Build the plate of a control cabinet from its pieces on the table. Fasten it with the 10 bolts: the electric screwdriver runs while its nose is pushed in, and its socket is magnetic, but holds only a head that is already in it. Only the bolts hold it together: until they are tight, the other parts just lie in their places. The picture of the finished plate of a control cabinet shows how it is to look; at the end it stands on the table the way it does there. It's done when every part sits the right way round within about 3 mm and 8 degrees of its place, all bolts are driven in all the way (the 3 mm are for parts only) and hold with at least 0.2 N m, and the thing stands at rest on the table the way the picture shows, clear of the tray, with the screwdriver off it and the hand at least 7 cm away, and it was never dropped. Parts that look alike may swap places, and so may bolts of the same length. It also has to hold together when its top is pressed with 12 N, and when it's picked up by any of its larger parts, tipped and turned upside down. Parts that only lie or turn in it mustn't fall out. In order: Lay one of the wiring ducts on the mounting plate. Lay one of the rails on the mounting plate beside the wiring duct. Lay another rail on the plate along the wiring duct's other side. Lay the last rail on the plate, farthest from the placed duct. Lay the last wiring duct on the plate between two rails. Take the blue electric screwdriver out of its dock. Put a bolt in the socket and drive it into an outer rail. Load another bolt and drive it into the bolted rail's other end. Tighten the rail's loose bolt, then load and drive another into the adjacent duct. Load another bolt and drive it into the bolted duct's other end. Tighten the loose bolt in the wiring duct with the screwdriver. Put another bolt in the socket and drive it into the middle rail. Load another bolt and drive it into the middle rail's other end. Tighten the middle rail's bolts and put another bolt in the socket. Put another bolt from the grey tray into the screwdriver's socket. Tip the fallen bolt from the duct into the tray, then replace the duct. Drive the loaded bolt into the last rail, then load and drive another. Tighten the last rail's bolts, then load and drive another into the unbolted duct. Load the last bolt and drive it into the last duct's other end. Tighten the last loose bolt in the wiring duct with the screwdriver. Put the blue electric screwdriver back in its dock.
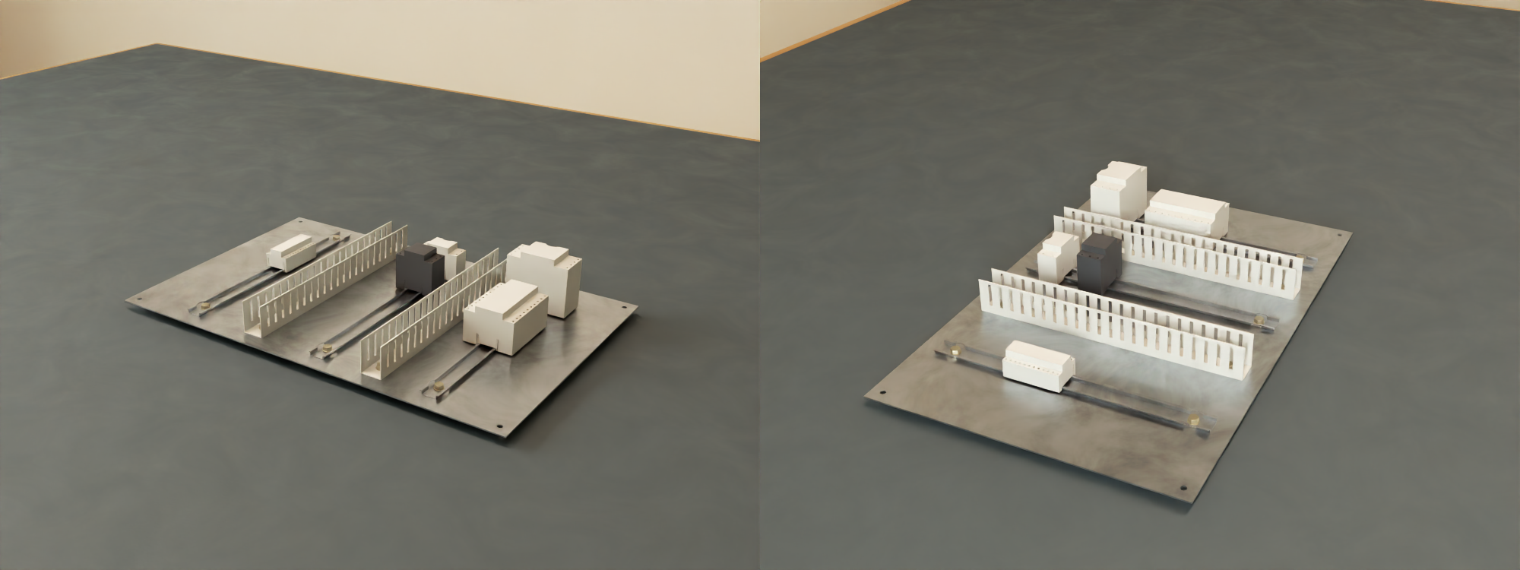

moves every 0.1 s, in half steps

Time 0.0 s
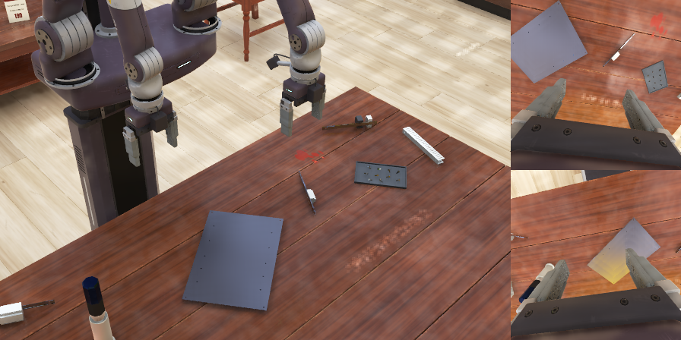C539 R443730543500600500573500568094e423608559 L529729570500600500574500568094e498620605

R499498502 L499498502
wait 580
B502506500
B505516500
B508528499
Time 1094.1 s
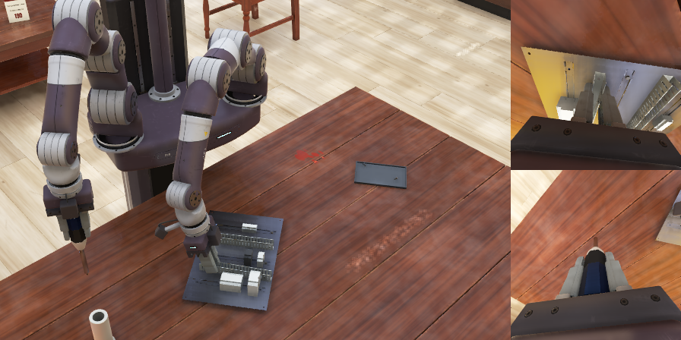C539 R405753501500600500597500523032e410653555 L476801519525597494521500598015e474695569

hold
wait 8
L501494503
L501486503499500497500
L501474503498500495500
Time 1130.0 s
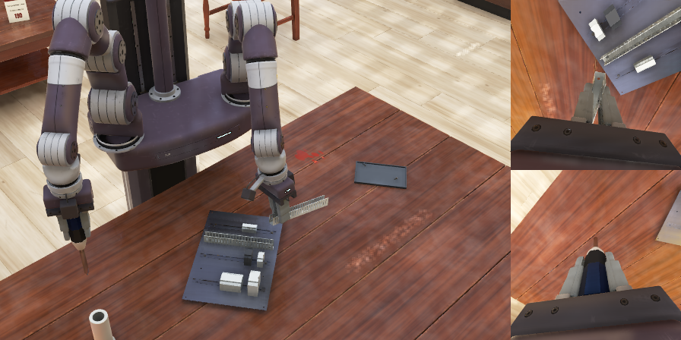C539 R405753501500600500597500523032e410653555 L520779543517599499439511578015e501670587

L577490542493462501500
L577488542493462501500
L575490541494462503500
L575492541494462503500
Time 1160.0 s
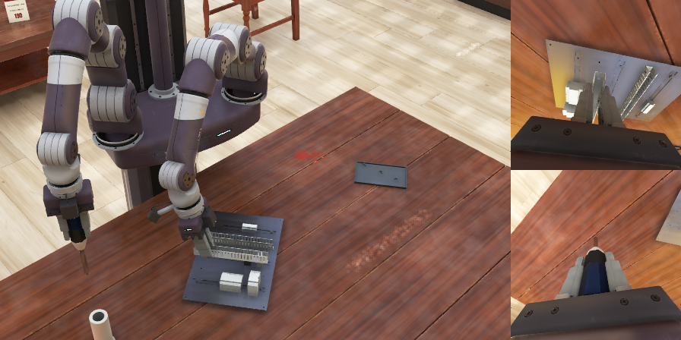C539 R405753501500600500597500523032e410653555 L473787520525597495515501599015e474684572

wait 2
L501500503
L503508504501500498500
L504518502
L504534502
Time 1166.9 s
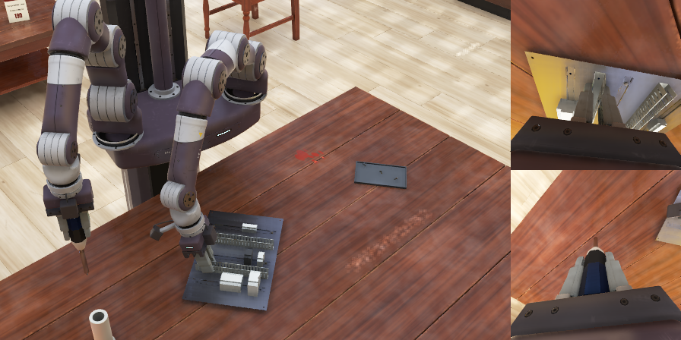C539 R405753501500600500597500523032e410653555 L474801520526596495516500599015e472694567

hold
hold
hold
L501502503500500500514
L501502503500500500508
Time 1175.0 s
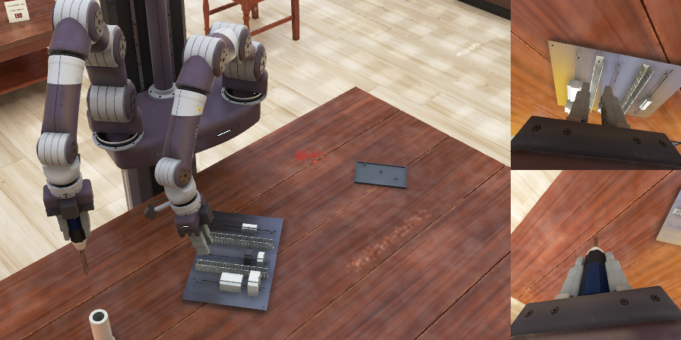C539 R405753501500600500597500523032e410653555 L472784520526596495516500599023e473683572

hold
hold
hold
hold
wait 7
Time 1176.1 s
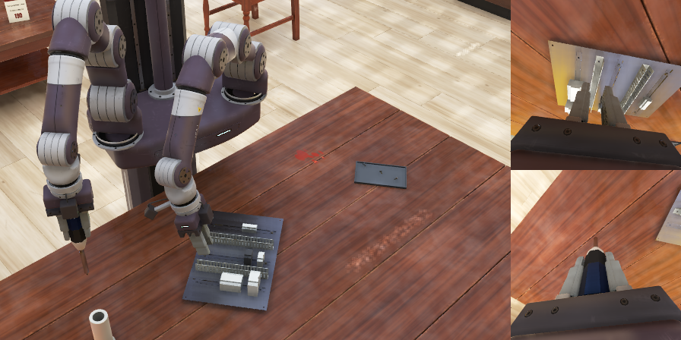C539 R405753501500600500597500523032e410653555 L472784520526596495516500599023e473683572

hold
hold
hold
hold
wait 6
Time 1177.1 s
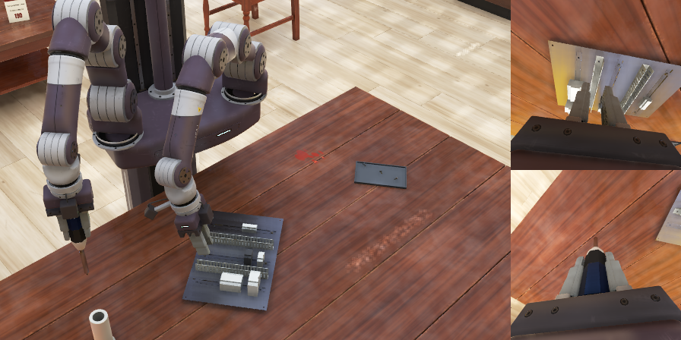C539 R405753501500600500597500523032e410653555 L472784520526596495516500599023e473683572

hold
hold
hold
hold
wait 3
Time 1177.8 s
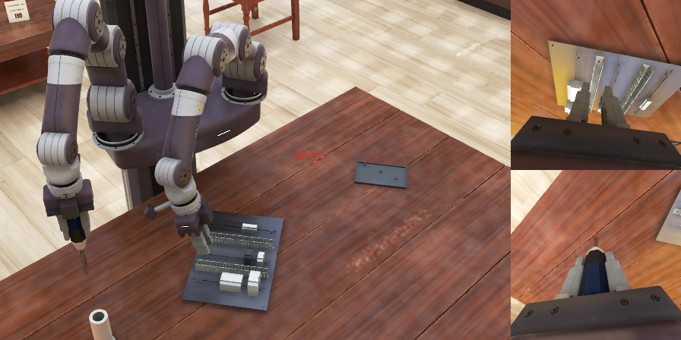C539 R405753501500600500597500523032e410653555 L472784520526596495516500599023e473683572

hold
hold
hold
hold
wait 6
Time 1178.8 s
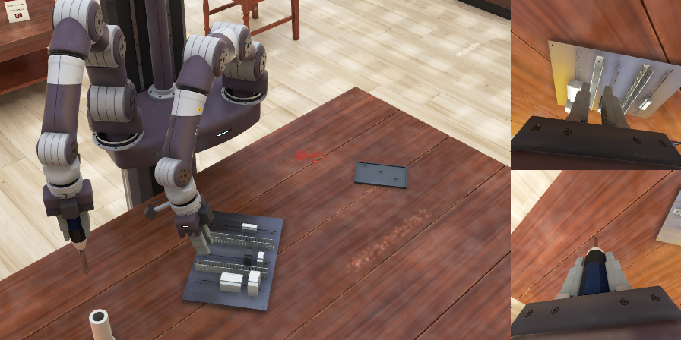C539 R405753501500600500597500523032e410653555 L472784520526596495516500599023e473683572

hold
hold
hold
hold
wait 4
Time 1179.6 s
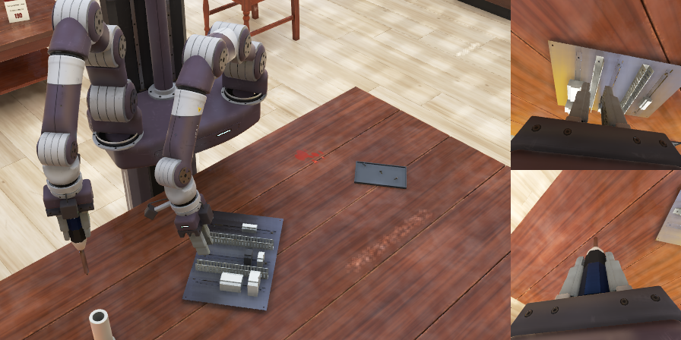C539 R405753501500600500597500523032e410653555 L472784520526596495516500599023e473683572

hold
hold
hold
hold
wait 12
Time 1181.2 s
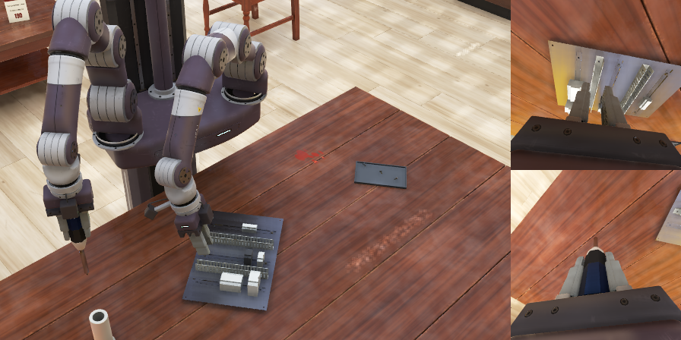C539 R405753501500600500597500523032e410653555 L472784520526596495516500599023e473683572

hold
hold
hold
hold
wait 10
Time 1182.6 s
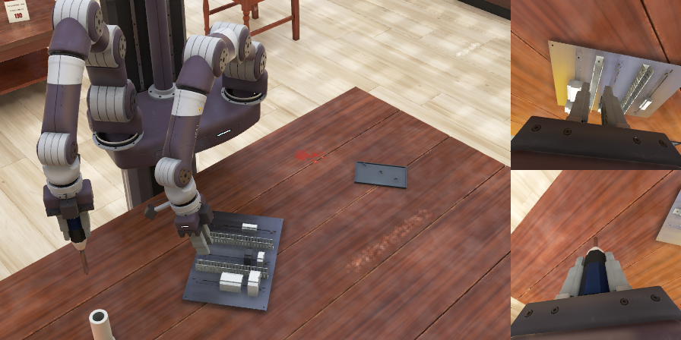C539 R405753501500600500597500523032e410653555 L472784520526596495516500599023e473683572

hold
hold
hold
hold
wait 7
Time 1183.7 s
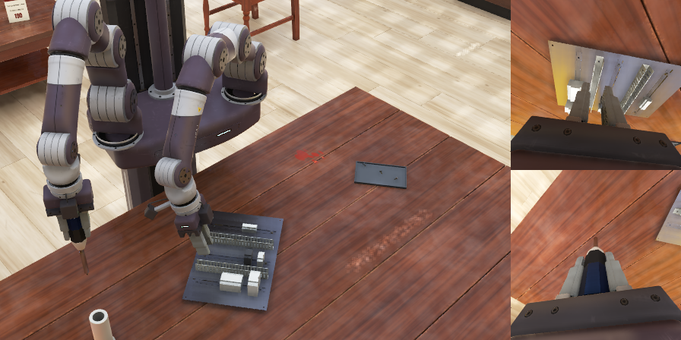C539 R405753501500600500597500523032e410653555 L472784520526596495516500599023e473683572

hold
hold
hold
hold
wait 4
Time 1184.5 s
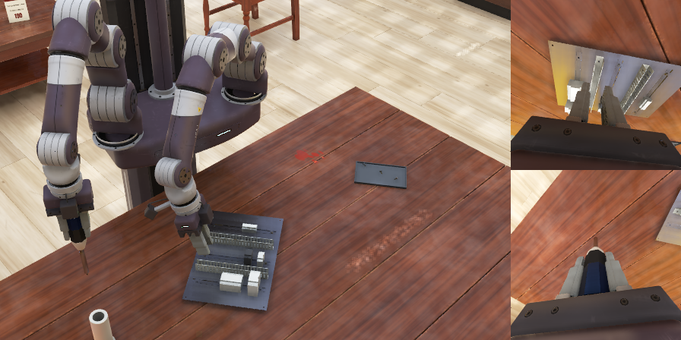C539 R405753501500600500597500523032e410653555 L472784520526596495516500599023e473683572

hold
hold
hold
hold
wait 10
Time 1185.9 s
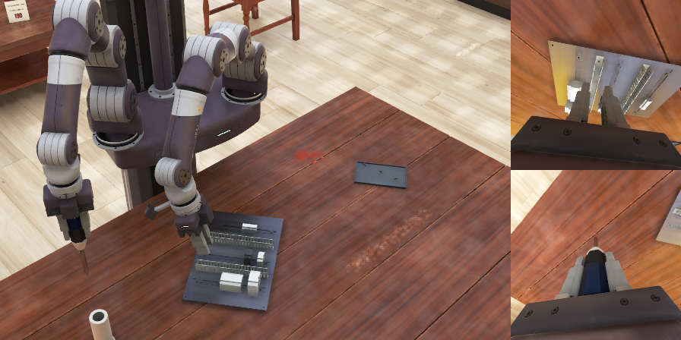C539 R405753501500600500597500523032e410653555 L472784520526596495516500599023e473683572

hold
hold
hold
hold
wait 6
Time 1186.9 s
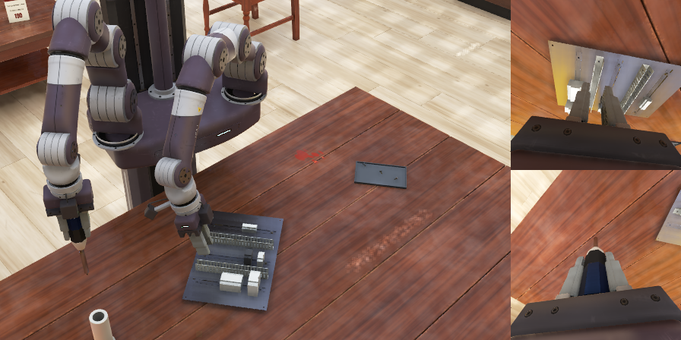C539 R405753501500600500597500523032e410653555 L472784520526596495516500599023e473683572

hold
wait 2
B500503507
B499509519
B498516534
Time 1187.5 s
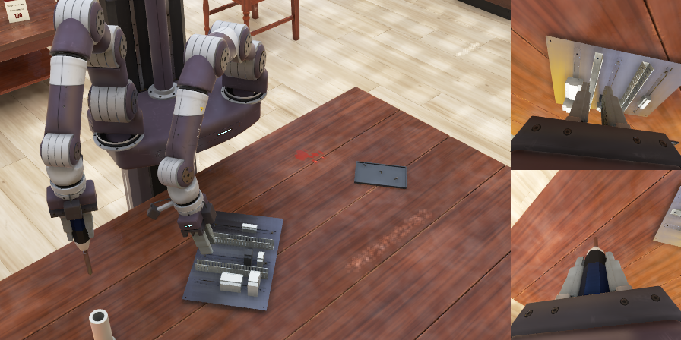C539 R408753500500600500597500525032e413653555 L475784521527596496514500599023e475683574

B497522547
B496528558
B496532567
B495534573
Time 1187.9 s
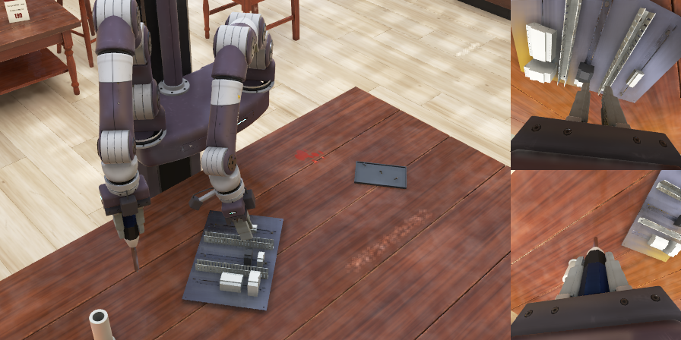C539 R438753504500600500591500541032e433653559 L501784535527596500498500600023e492683587

B495535575
B495535574
B495533570
B496529563
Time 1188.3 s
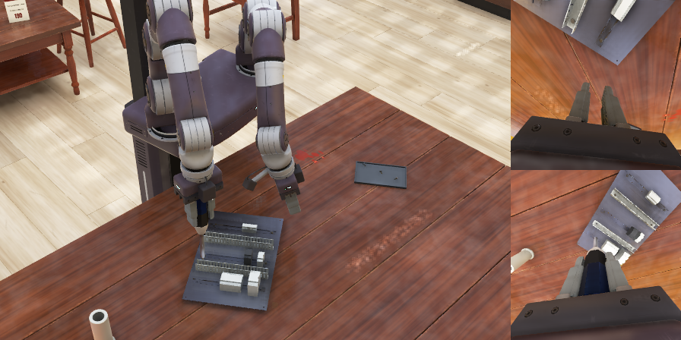C539 R475753515500600500580500559032e458653567 L529784559526596506476500597023e509683608

B497524552
B498519540
B498512526
B499505511
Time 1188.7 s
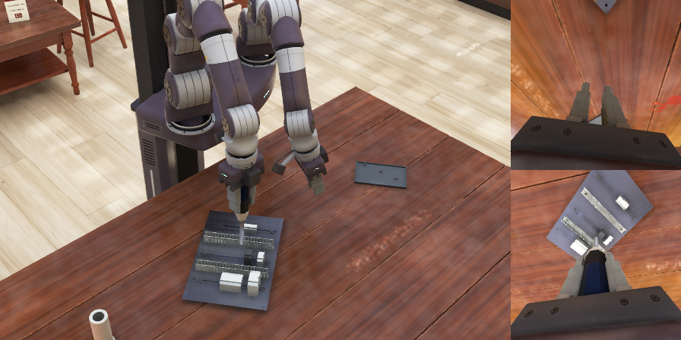C539 R495753525500600500573500569032e472653575 L543784575525596509464500593023e517683621

hold
hold
hold
hold
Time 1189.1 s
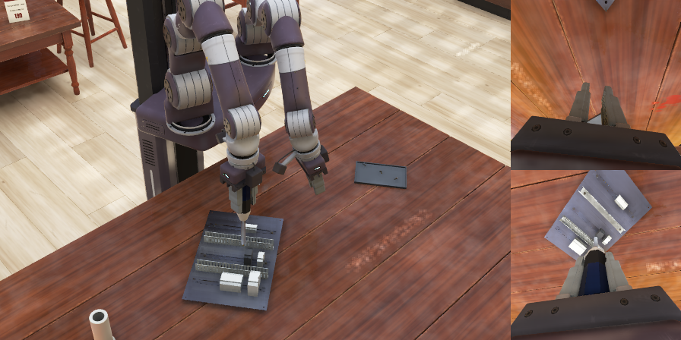C539 R495753525500600500572500569032e472653575 L543784575525596509464500593023e517683621

hold
hold
hold
hold
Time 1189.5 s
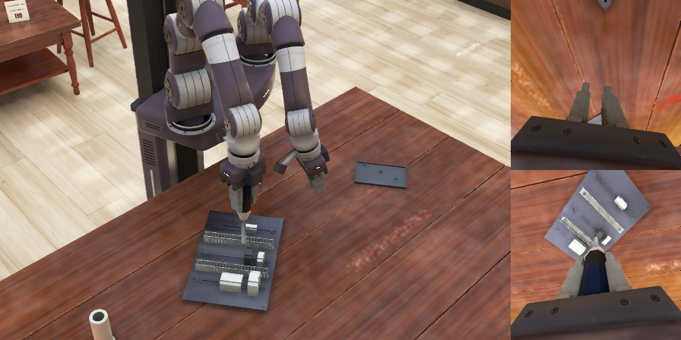C539 R495753525500600500572500569032e472653575 L543784576525596509464500593023e517683621

hold
hold
hold
hold
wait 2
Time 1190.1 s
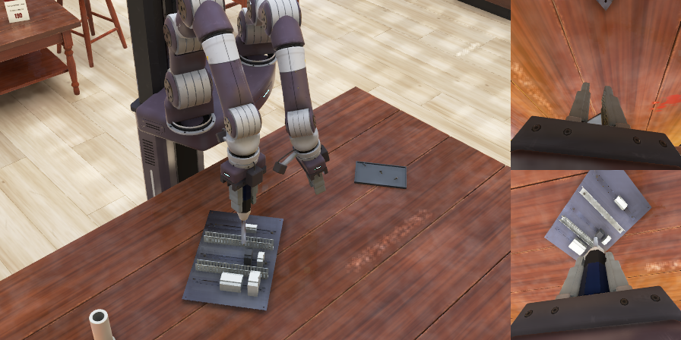C539 R495753525500600500572500569032e472653575 L543784576525596509464500593023e517683621

R490496501 L503498506502504501500
R480496498 L509500509503508504503
R462500495 L518502517503516506500
R441504491 L528504524504526509494
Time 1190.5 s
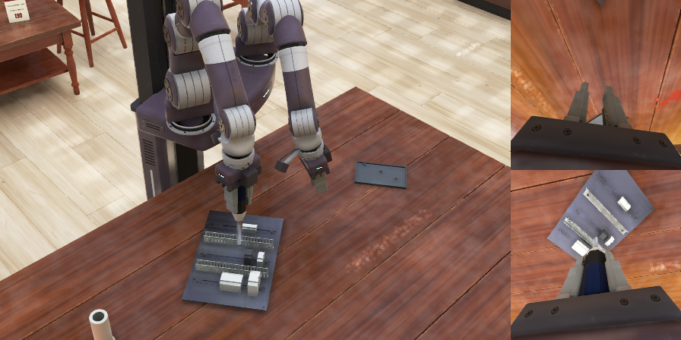C539 R492753524500600500572500569032e470653575 L544784576524597510468498595026e519683622

R426508489 L535506528505532512500
R416510486 L539506528507534513494
R423516487 L540506531505536512500
R436520492 L539506533505538512500
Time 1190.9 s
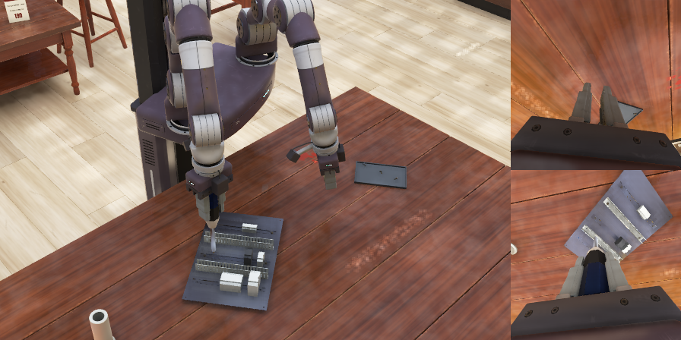C539 R475757521501600500572499569032e465653572 L553786583517598508495492600018e526682625

R457524499 L541506534503538511500
R476528503 L541506534503538511500
R490524501 L542506532501538510500
R496516503 L540508531500538509497
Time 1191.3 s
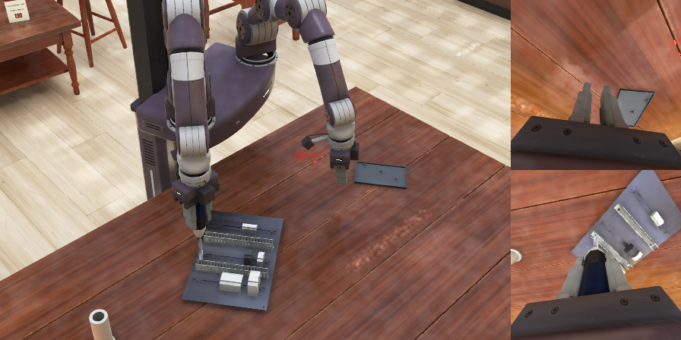C539 R469763520500600500572500569032e463656569 L562788589511599506524491597018e533681628

L539508533500538509500
R500498504 L538508535498538508500
L540508536496538507500
L541508534497538505497
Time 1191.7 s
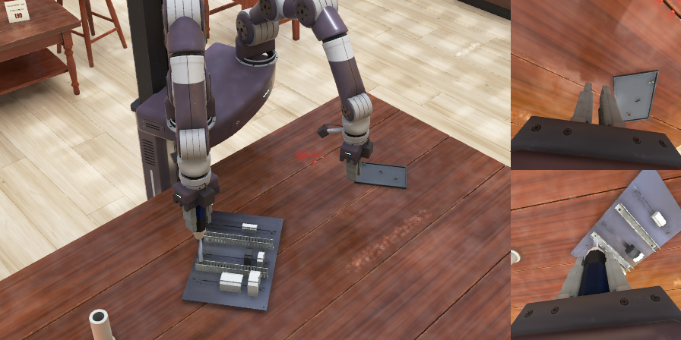C539 R469764520500600500572500569032e463656568 L571790596506600502550495586015e540682633

L542506532497540505507
L541506529496540503500
L543508530495538502500
L544508531495538502500
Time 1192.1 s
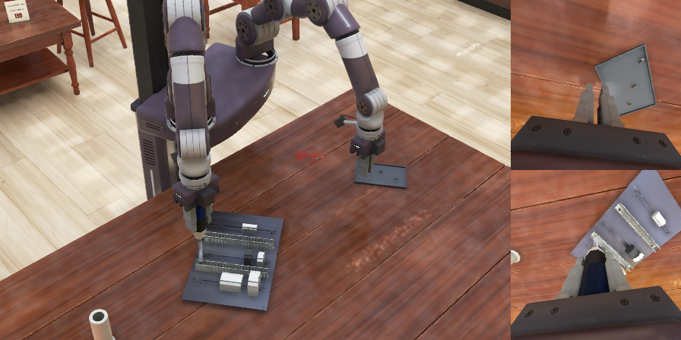C539 R469764520500600500572500569032e463656568 L580792602504600498573498569012e547683637

L544508531496540500500
L544506531494540499497
L542508532494538499506
L537512532495534497500
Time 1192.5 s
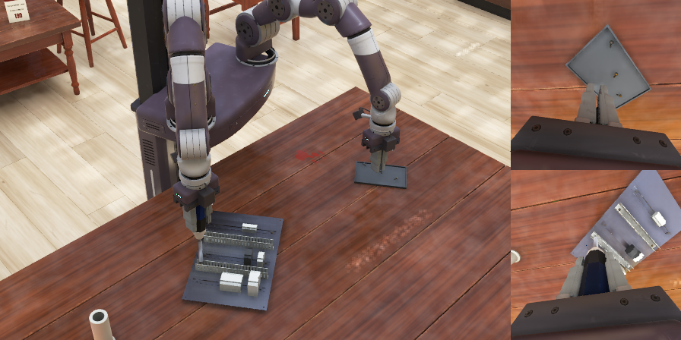C539 R469764520500600500572500569032e463656568 L588794607503600494588501548008e554685642

L529520525497528496500
L521524516497520496500
L511522508498510499500
L502518505
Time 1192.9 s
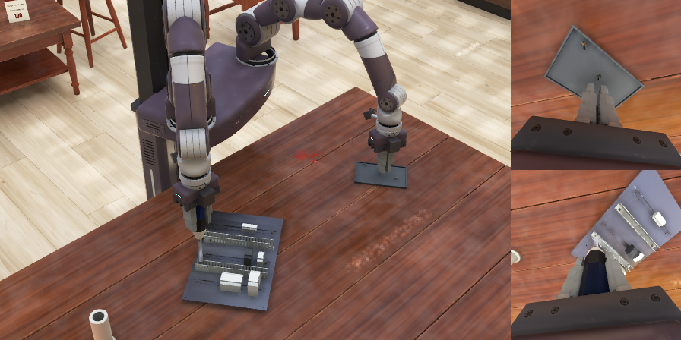C539 R469764520500600500572500569032e463656568 L594798611503600491595500531008e558688644

L498510504
hold
hold
hold
hold
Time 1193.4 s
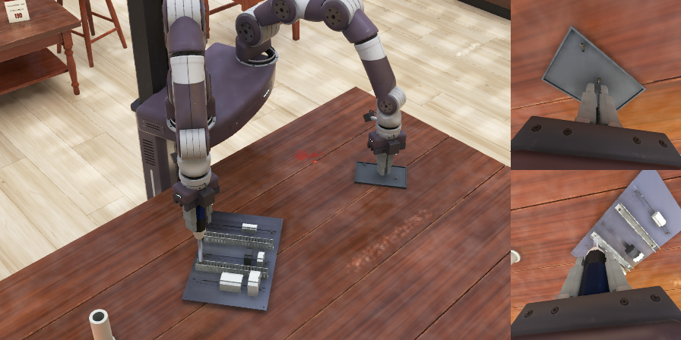C539 R469764520500600500572500569032e463656568 L594800612503600491595500531008e558689644

hold
hold
hold
hold
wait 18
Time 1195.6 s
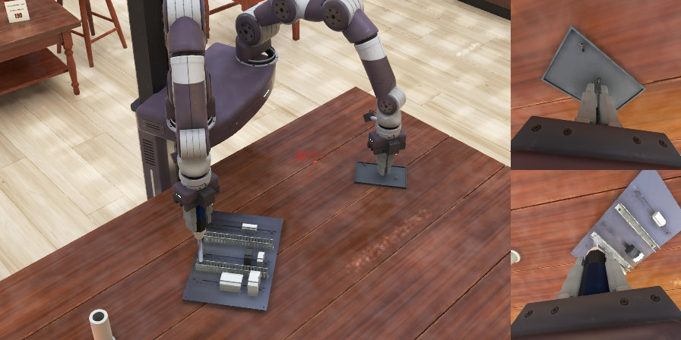C539 R469764520500600500572500569032e463656568 L594800612503600491595500531008e558689644

hold
hold
hold
hold
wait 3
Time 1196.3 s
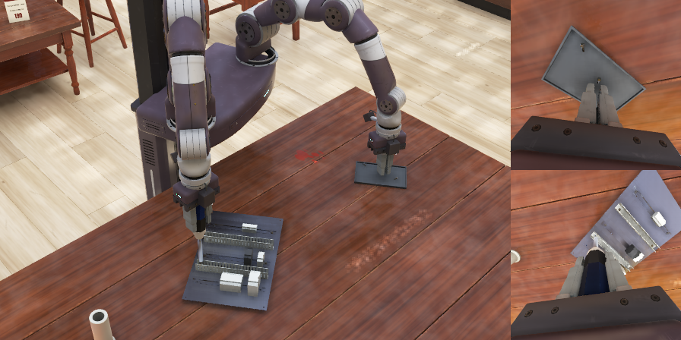C539 R469764520500600500572500569032e463656568 L594800612503600491595500531008e558689644

hold
hold
hold
hold
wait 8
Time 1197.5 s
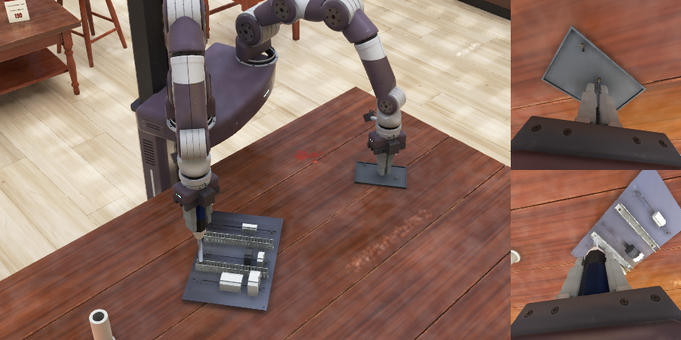C539 R469764520500600500572500569032e463656568 L594800612503600491595500531008e558689644

hold
hold
hold
hold
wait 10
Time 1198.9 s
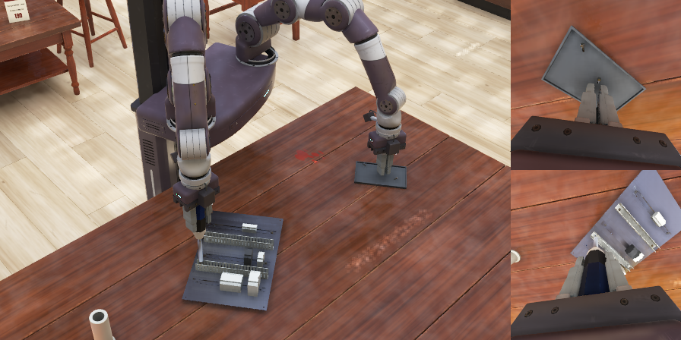C539 R469764520500600500572500569032e463656568 L594800612503600491595500531008e558689644

hold
hold
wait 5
R498498504
R498500504
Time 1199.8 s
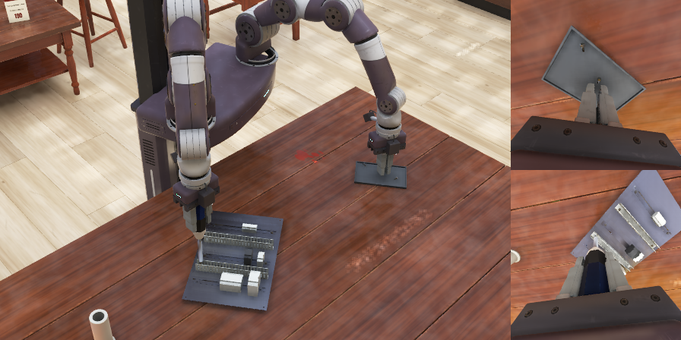C539 R469764520500600500572500569032e463656568 L594800612503600491595500531008e558689644

R498504504
R498504504
R498506504
R498506504
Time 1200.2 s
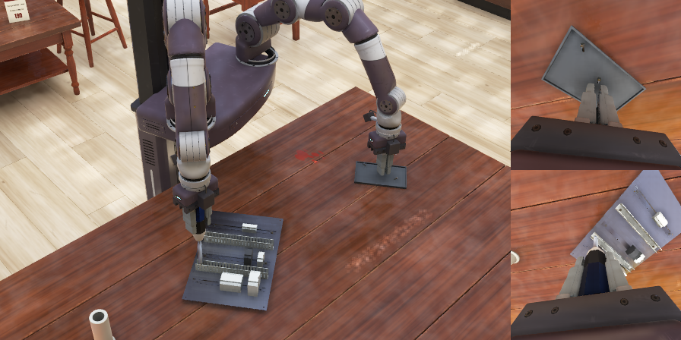C539 R468766520500600500572500569032e463657567 L594800612503600491595500531008e558689644

R499506502
R499506502
R499506502
R499504502
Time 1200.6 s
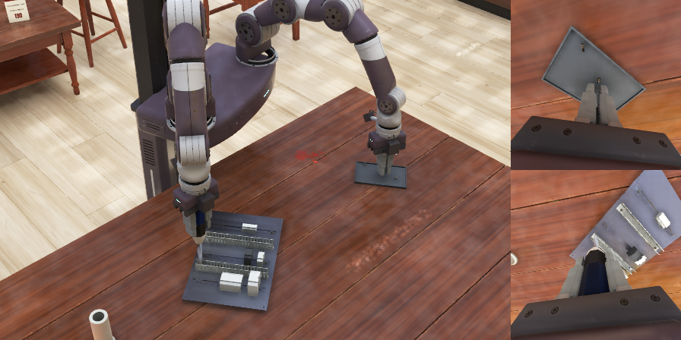C539 R468768520500600500572500569032e463658565 L594800612503600491595500531008e558689644

R501502503
R501500503
R499500502
R499500502
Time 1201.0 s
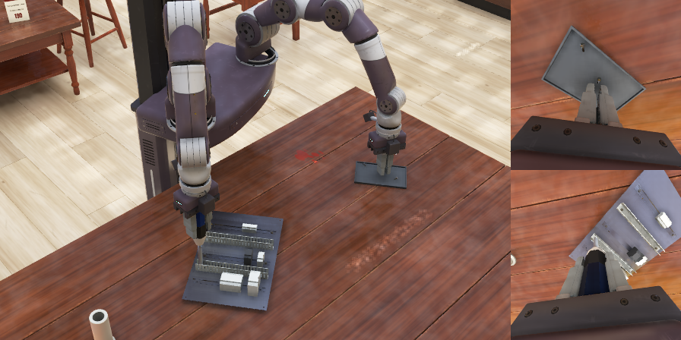C539 R469770520500600500572500569032e463659565 L594800612503600491595500531008e558689644

R498500504
R498500504
R498500504
R499500502
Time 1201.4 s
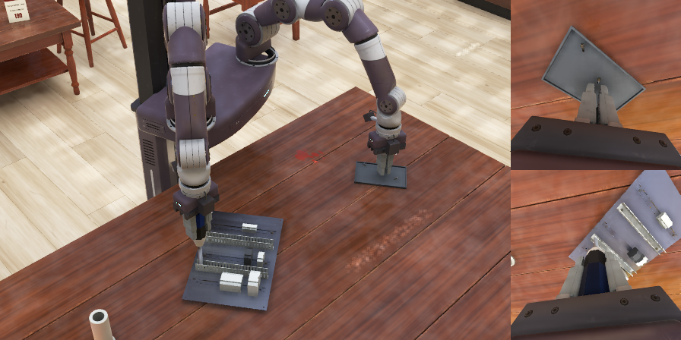C539 R468770520500600500572500569032e463659564 L594800612503600491595500531008e558689644

R499496502
hold
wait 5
R500496504499500502500 L501502503
R500498509 L504506502
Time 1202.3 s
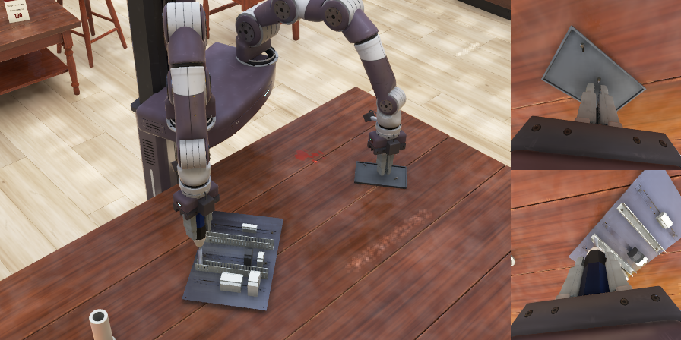C539 R468770520500600500572500569032e463659564 L594800612503600491595500531008e558690644

R497498505 L504510502
R496498500 L501512503
L499510502
R501498503 L499508502
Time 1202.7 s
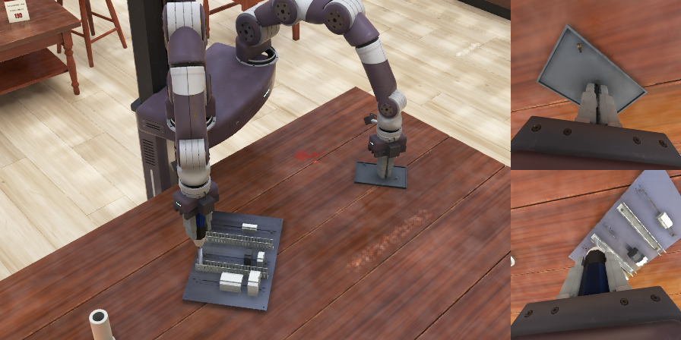C539 R468770520501600500572500569032e463659564 L595803612503600491595500531008e559692644

R502498505
R497498505 L498502504
hold
R500498500
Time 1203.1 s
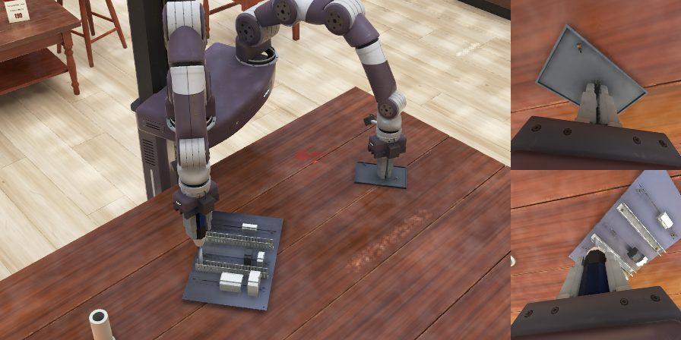C539 R468770520501600499572500569032e463659565 L595803612503600491595500531008e559692643

R502498501
R501498507
R499498511
hold
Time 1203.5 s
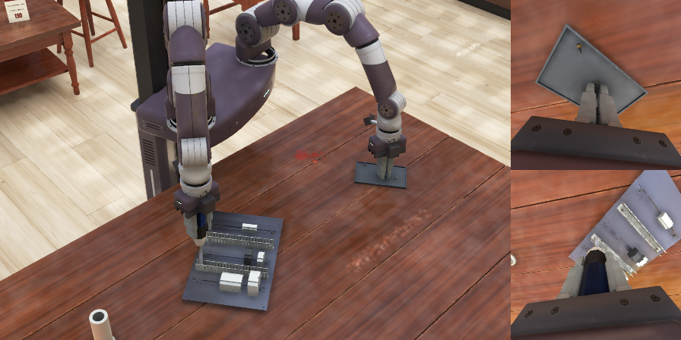C539 R469770521500600498572501569032e464659565 L595803612503600491595500531008e559692643

hold
hold
hold
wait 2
R498498504 L498500504
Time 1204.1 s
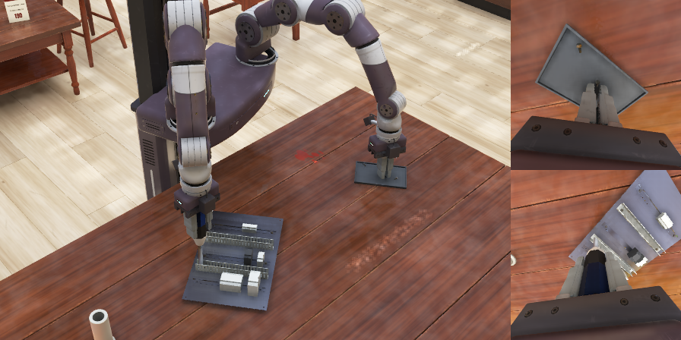C539 R469770521500600498572501569032e464659565 L595803612503600491595500531008e559692643

R497498501 L496498503500500500503
R497500501 L496498503500500500503
R497502501 L498498504500500500503
R498504504 L500498504500500500496
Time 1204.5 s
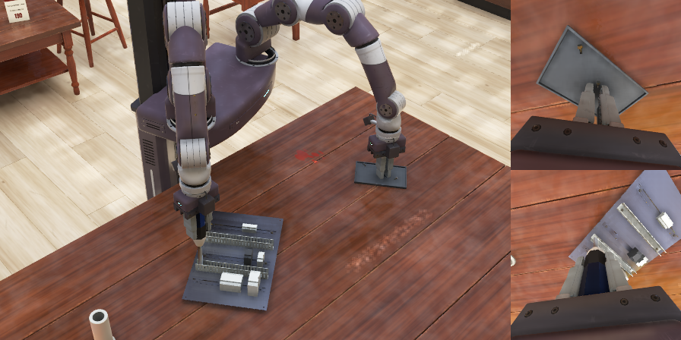C539 R469770521500600499572500569032e463659565 L594803612503600492595500531011e559692643

R498504504 L499498506
R501504503 L499498506
L497498505
hold
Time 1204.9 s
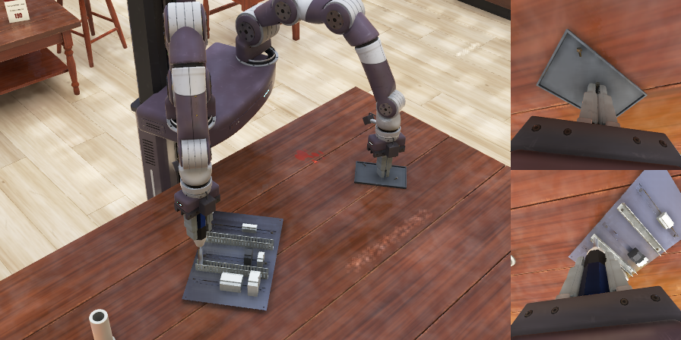C539 R469771520500600499572501569032e464659564 L594803613503600492595500531005e559692644

R498502504 L499498502
L499498502500500500495
hold
R498502504
